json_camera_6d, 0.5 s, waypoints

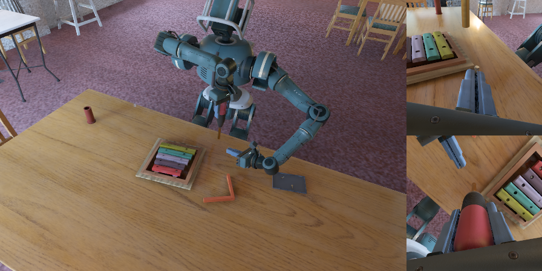R 75 -94 1099, -4 73 69, -80 39 -46, 35. L 123 71 1213, -75 -27 61, 66 -32 67, 2. Base. Camera 1718, 3 -74 -67
{"right": {"position": [0.075, -0.094, 1.099], "rotation": [0.603, 0.565, -0.564, -0.797, 0.391, -0.460], "gripper": 0.035}, "left": {"position": [0.123, 0.071, 1.213], "rotation": [-0.017, -0.908, -0.418, 0.665, -0.323, 0.674], "gripper": 0.002}, "base": [0.000, 0.000, 0.000]}

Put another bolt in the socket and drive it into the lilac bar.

{"right": {"position": [0.075, -0.095, 1.099], "rotation": [0.603, 0.565, -0.564, -0.797, 0.391, -0.461], "gripper": 0.000}, "left": {"position": [0.082, 0.058, 1.225], "rotation": [-0.089, -0.801, -0.592, 0.645, -0.499, 0.579], "gripper": 0.000}, "base": [0.000, 0.000, 0.000]}
